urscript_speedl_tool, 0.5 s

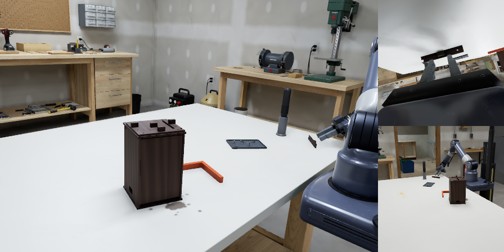R 602 400 1285, -81 57 11, -13 0 -99, 34. Base. Camera 436, 2 29 96, 100 -6 0

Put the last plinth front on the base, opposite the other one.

speedl(in_tool([0.013, 0.002, 0.040, -0.01, 0.01, 0.01]), a=5)
rq_move(177)
set_base([0.000, 0.000, 0.000])
